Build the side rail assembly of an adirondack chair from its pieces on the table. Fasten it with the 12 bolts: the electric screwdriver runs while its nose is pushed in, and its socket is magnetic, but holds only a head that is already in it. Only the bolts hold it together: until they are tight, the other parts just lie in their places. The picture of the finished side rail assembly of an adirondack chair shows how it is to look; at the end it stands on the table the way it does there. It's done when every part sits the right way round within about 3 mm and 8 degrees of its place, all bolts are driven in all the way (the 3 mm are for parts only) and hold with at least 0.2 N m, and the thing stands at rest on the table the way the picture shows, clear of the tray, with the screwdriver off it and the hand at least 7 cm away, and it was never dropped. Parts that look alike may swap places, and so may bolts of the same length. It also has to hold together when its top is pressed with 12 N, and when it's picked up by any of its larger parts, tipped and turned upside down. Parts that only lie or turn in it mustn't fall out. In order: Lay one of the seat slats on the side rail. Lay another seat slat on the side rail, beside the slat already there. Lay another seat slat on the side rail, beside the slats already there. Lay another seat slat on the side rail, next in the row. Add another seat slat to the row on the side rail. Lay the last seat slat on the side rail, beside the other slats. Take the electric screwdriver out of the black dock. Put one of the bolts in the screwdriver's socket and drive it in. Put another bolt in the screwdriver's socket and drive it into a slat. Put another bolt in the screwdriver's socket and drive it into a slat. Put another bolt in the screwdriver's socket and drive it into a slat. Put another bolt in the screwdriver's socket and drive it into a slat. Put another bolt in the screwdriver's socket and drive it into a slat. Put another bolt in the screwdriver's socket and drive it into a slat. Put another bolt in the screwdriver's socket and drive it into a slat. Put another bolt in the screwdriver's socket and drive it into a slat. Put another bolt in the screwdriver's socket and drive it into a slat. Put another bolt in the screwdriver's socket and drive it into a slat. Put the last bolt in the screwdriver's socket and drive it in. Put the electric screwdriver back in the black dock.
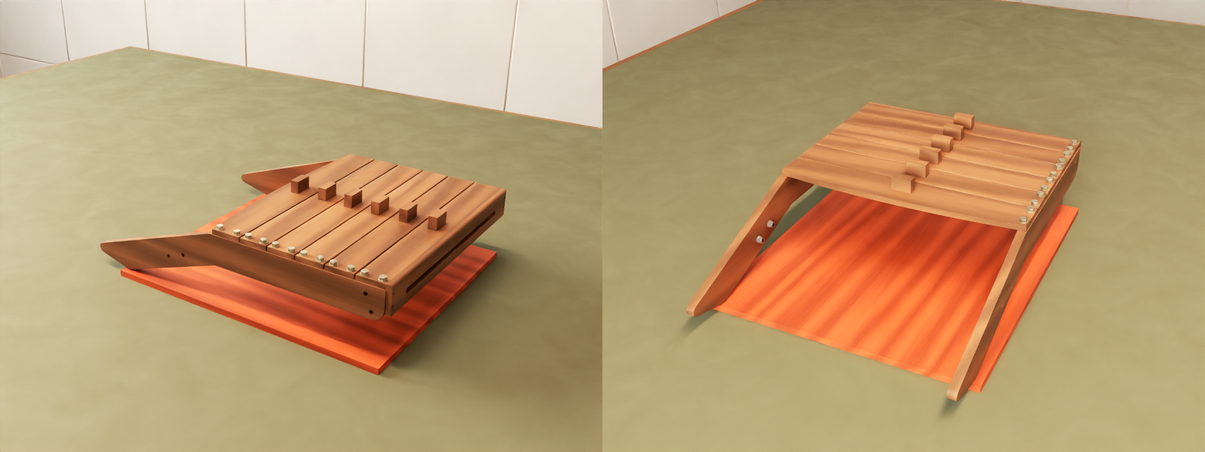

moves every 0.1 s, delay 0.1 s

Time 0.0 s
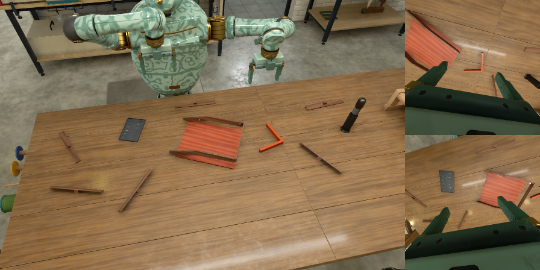C550 R455679481502600499598498521110e383635485 L564696485500600499598501520110e591667549

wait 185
R499500500500502500500
R498502498500505500500
R495504496501510499500e495508495 L499499501
R493506494501516498500
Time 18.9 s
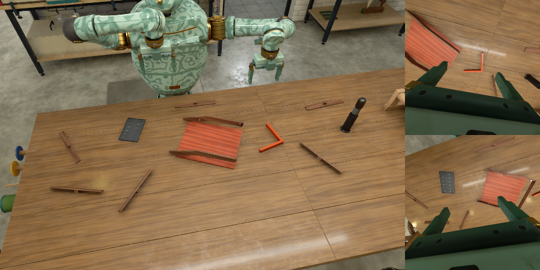C550 R454680480502600499599498515110e383635485 L564696485500600499598501520110e591667549

R490508491501521498500e489517492
R488510489501527498500e487522490
R486513487502532498500e484525491
R483516486503536499500e483527492
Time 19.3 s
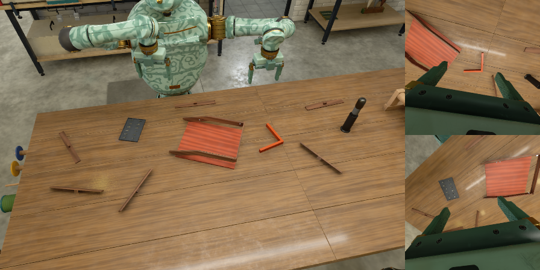C550 R450684475505600499598495479110e378643482 L564695485499600499598501520110e591667549

R480518485503540499500e481530493
R478519485503544499500e478530496 L500499500
R475522485503547499500e477532498
R473523485504549500500e477533501 Le500499500
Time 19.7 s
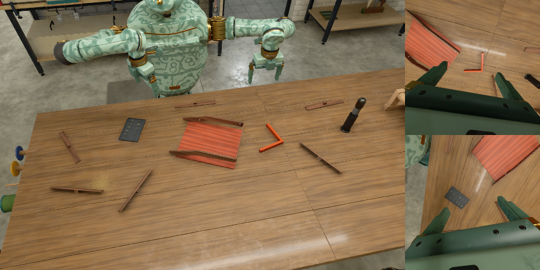C550 R441693468507600500565495424110e369656479 L564695485500600499598501519110e591668548

R472524485504551501500e477532503
R470525489503552502500
R469526490503551502500e478530509
R469523490503550503500
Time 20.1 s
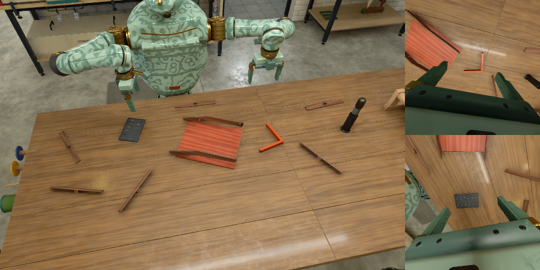C550 R427704462507600501492501400110e358670481 L564696485499600499598501520110e591668548

R469523494503548503500e480524512
R470522496502544504500
R472519496501540504500
R475516499500536504500e486514512
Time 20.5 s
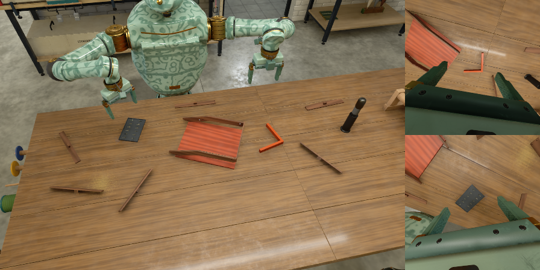C550 R415713459504600501434503425110e349680486 L564696485499600499598501519110e591668548

R478513501500531503500
R482510500500524503500
R486507500500518503500
R491505501500511502500
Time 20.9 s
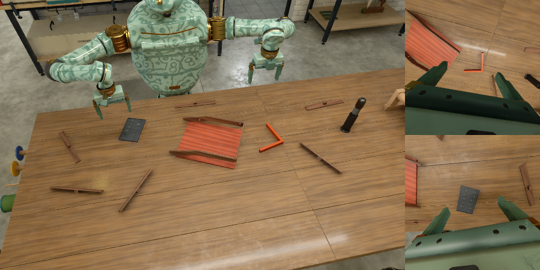C550 R404720459499600501405499468110e343685491 L564695485500600499598501520110e591668548

R496502501500505501500
hold
hold
hold
hold
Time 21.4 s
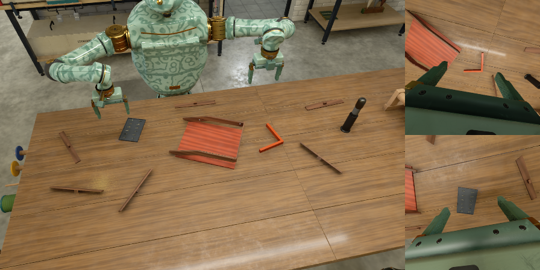C550 R402721459498600501403498475110e342686492 L564696485500600499598501520110e591668548

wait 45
R499500500500501500497
R495501500500503500500
R489504500500505500491
R480507499500510499500
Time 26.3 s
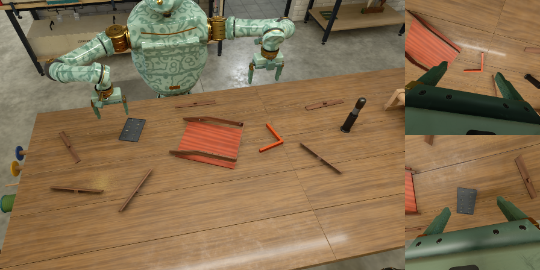C550 R401721459498600501402498478098e342686493 L564696485500600499598501520110e591668548

R471510498500514499488
R464514498500518500500
R460516498499522501488
R458516497500523501500
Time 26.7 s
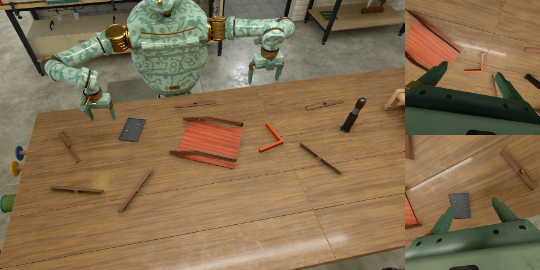C550 R389726458499600501400499497086e335687501 L564695485499600499598501520110e591668548

R458515496500523500488
R457516497499523500500
R456516498499523500489
R456515497500522500500
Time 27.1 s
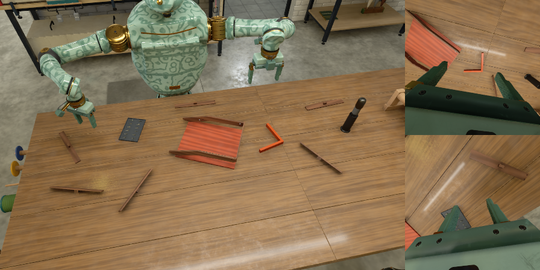C550 R368734457500600501407499537052e327686514 L564696485499600499598501520110e591668548

R456515497500522501488
R457514497500522501500
R459512497500521500495
R467511497499517500500
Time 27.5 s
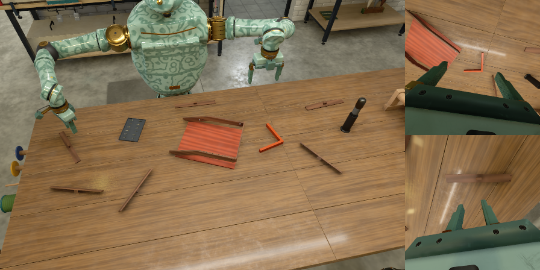C550 R351740455500600502422499563039e324683522 L564696485499600499598501520110e591668548

R476509497499512501500
R484506498500508501500
R490503499500505500500
hold
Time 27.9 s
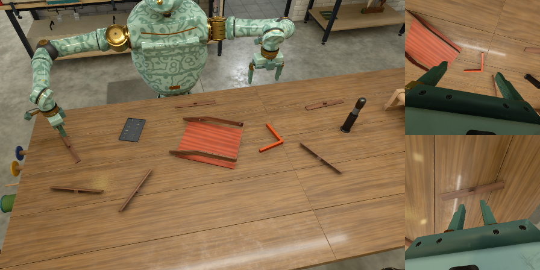C550 R339744454500600502438499578034e323682524 L564696485500600499598501520110e591668548

R499499501500500500503
R500499501500500501500
R500499500500500501495
R500500500500500500500
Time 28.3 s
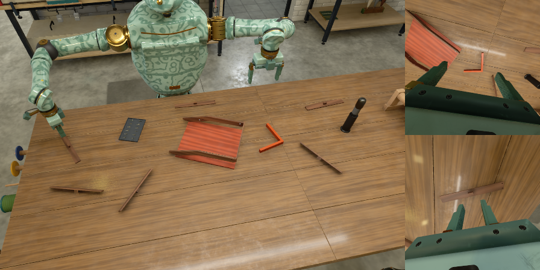C550 R338744454500600502438499579037e323682524 L564696485500600499598501520110e591668548

hold
hold
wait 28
R500502500
R500511499
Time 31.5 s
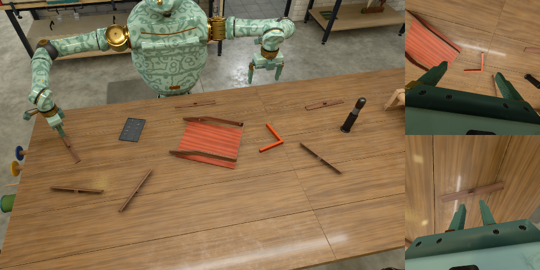C550 R338745454500600502438499579032e323682524 L564695485500600499598501520110e591668548

R501521498
R501528497499500499500
R502529497
R501524498
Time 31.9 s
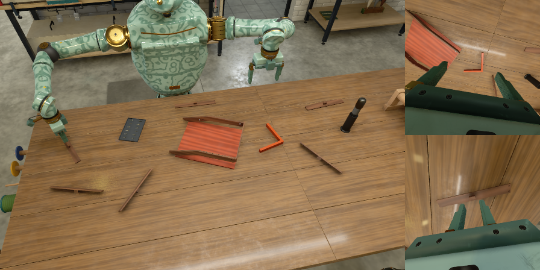C550 R339755453501600501438499579032e324685523 L564696485500600499598501520110e591668548

R501518499
R501514500
R500513501
R500514501
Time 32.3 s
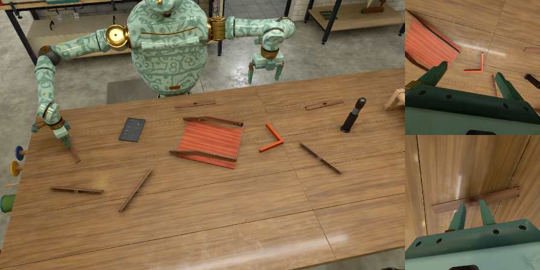C550 R339763452501600501438500579032e324688521 L564695485500600499598501520110e591668548

R500512501
R500506501
hold
hold
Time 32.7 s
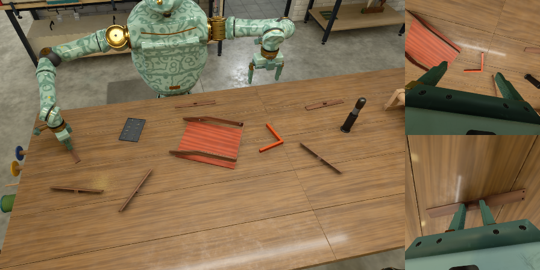C550 R339767453501600501438500579032e325689520 L564696485500600499598501520110e591668548

R500499500500500500468
hold
hold
R500500500
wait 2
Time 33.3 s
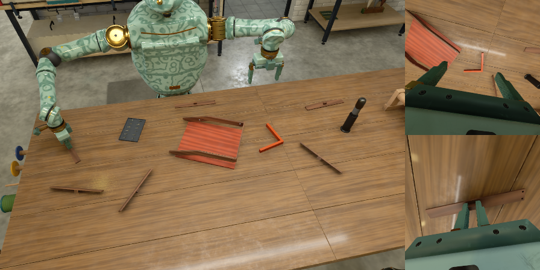C550 R339767453501600501438499579016e325689520 L564695485500600499598501520110e591668548

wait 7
R500497500
R500487500
R501477500
R505471500500498500500
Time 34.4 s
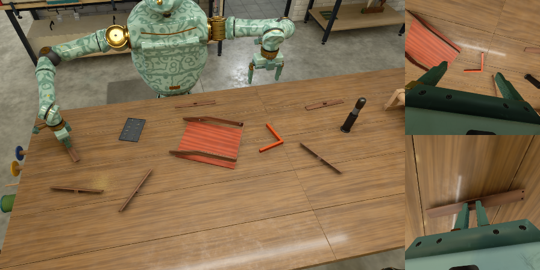C550 R339763452501600501438500579016e325688521 L564696485500600499598501520110e591668548

R512469500500494500500
R525472500500488500500
R536474499500483500500
R540475497500480500500
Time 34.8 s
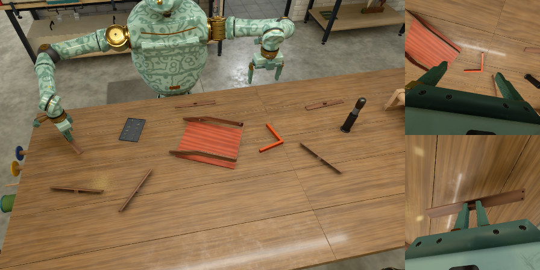C550 R345752452501600500431500572016e324686521 L564695485500600499598501520110e591668548

R540475497500480500500
R540475497501480500500
R541475497501480500500
R542476497500480500500
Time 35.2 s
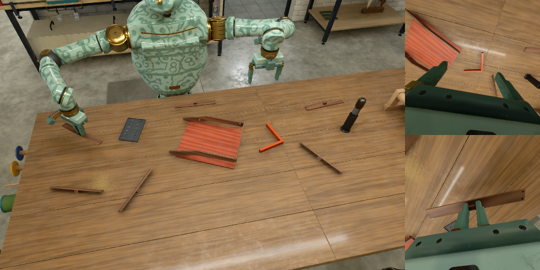C550 R365739450500600501410499544016e327688514 L564695485500600499598500520110e591668548

R543478498500480500500
R544481499500480500500
R545486499500479500500
R547491499500479499500
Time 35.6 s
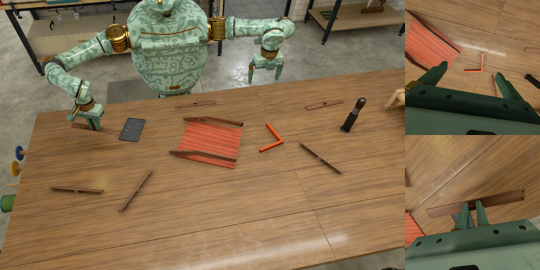C550 R384730449499600500401499515016e334690502 L564695485500600499598500520110e591668548

R548495499500480499500
R548497498500480500500
R547499498500480500500
R547500498500481499500
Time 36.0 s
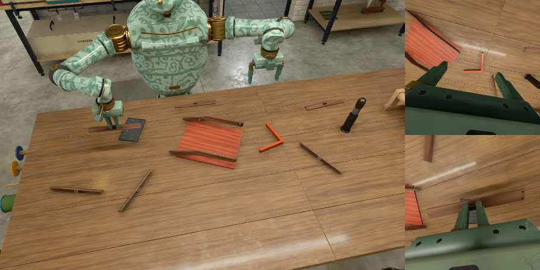C550 R406728448498600501402499483016e346690489 L564696485500600499598500520110e591668548

R548500498500481499500
R547500497500480500500
R547499496499480500500
R546498498499480499500
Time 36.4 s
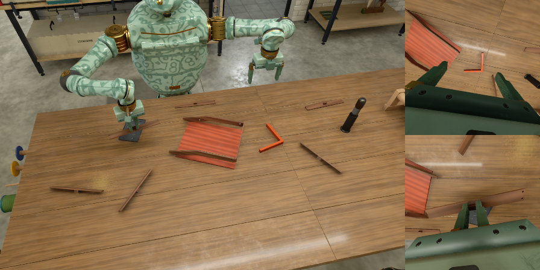C550 R427729446498600501411499454016e362689478 L564696485500600499598500520110e591668548

R546498499500480499500
R547499498500481499500
R548500498499481499500
R547500499499480499500
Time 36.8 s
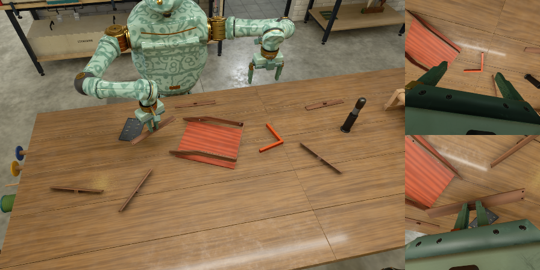C550 R448728445498600500429499429016e380687471 L564696485500600499598500520110e591668548

R547500500500480500500
R548499499500480500500e547496499
R547499498499481499500
R543499497499482499500
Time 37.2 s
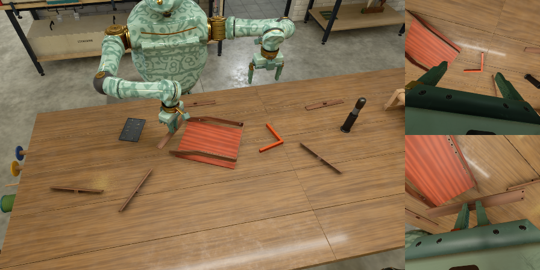C550 R470728444498600500455499411016e400684469 L564696485500600499598500520110e591668548

R536499497499485499500
R526500499500489499500
R517500499500493499500
R512499499499496499500
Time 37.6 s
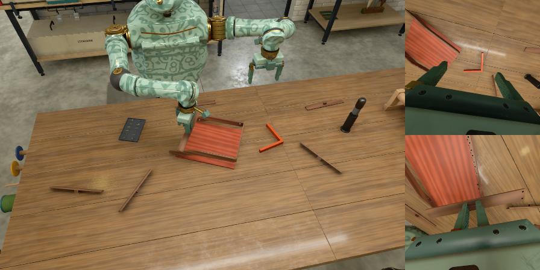C550 R484729443498600500474499403016e417681471 L564696485500600499598501520110e591668548

R509499500499497499500
R504500500500498500500
hold
hold
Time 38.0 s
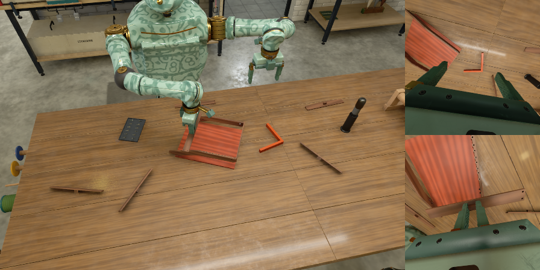C550 R487729443498600499478499402016e421680472 L564696485500600499598501520110e591668548

hold
R500499500
B500503500
B500510500
B501520500
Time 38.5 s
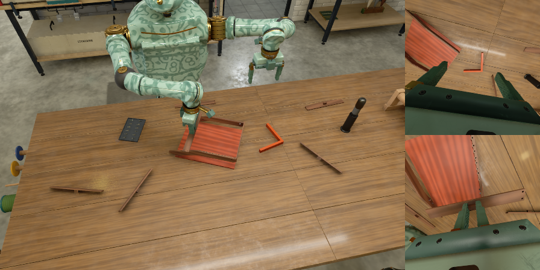C550 R488728443499600499478499403016e422680473 L565695485500600499598500520110e591668549

B502531500
B502539500
B502545500
B502550500
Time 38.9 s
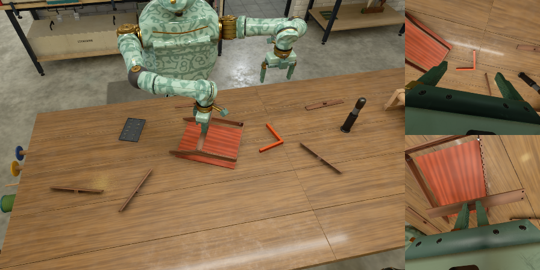C550 R503729445498600499478499403016e434680474 L580696488500600499598500520110e604668550

R500499501 B502552500
B503552501
B503549501
B502543500
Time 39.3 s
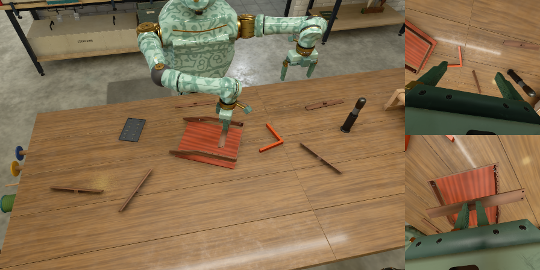C550 R526728449498600499478499402016e457680477 L603696491499600499598501520110e626668554

B501536500
B501527500
B501516500
hold
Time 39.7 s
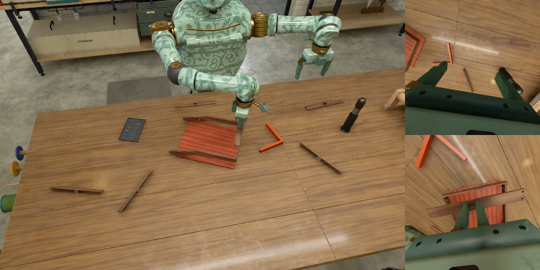C550 R540728451498600499478499402016e473680480 L617696493499600499598501520110e642668556

hold
hold
hold
hold
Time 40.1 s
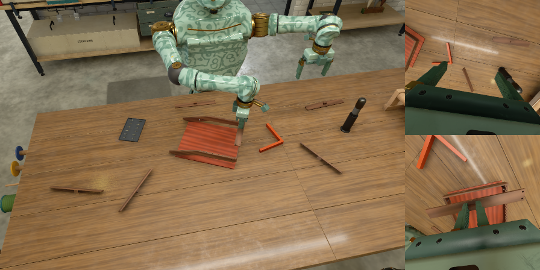C550 R540728451499600499478499402016e474680480 L617695493500600499598501520110e644668556

hold
hold
hold
hold
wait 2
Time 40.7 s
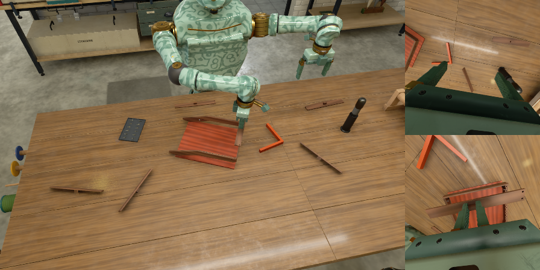C550 R540728451498600499478499402016e474680480 L617696493500600499598501520110e643668556

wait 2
R498507500
R496517500
R495522499500501500500
R496521499
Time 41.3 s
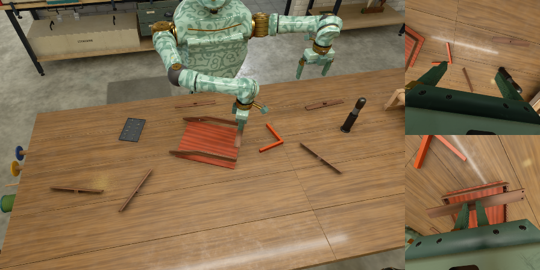C550 R540731451498600499478499402016e473683480 L617696493500600499598501520110e643668556

R497513500
hold
hold
hold
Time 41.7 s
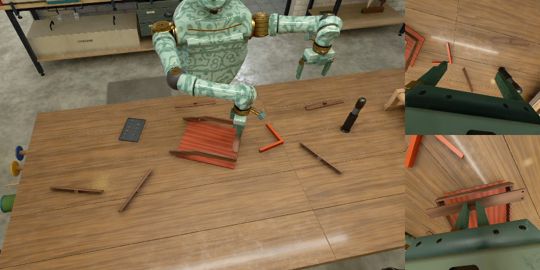C550 R538738450498600499477499403016e472686480 L617696493500600499598501520110e643668556

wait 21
R499504501
R498511501
R497514501
R497513501
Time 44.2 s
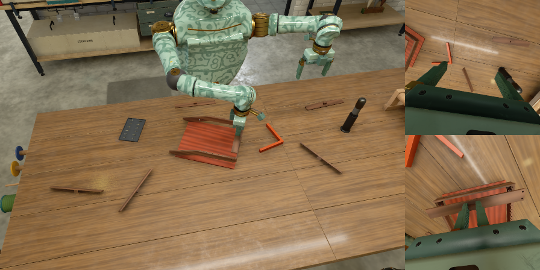C550 R538741450498600499477499403016e471688480 L617696493500600499598501520110e643668556

R498511501
R499511502
R500507501
hold
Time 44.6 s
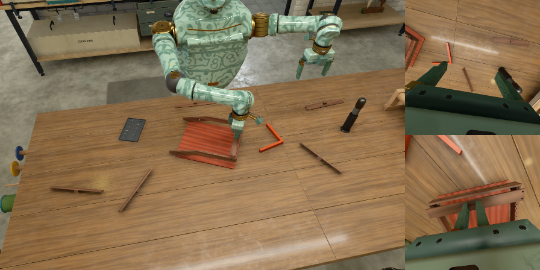C550 R537746451498600499477499403016e470691480 L617696493500600499598501520110e643668556

hold
hold
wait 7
R500502500
R500504499
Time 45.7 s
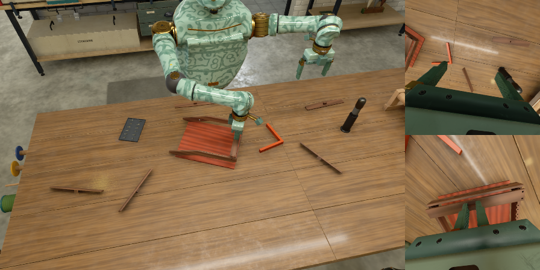C550 R537747451498600499477499403016e471692480 L617696493500600499598501520110e643668556

R500504500
R501504500
R501504500
R501504501499501500500
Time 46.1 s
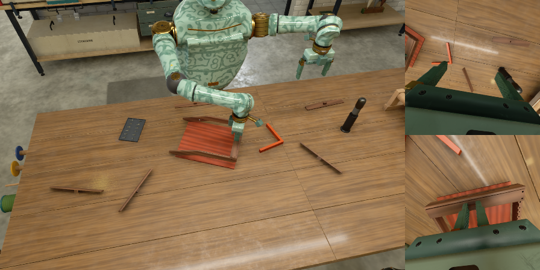C550 R537749450498600499477499403016e471693480 L617696493500600499598501520110e643668556

R500499500500500500500
hold
R500500500500500500500
hold
